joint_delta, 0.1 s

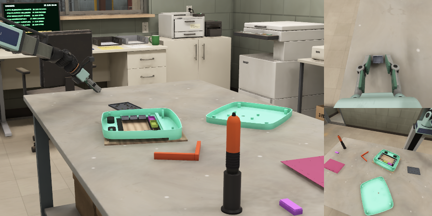R joints -31 68 71 71 -36 -32 -130, 689 295 20, 70 6 -71, 9 -100 0, 39. Torso joints 675. Base. Camera 70 -1980 473, 38 89 -23, 92 -40 -1

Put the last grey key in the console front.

R500502500500502499498501
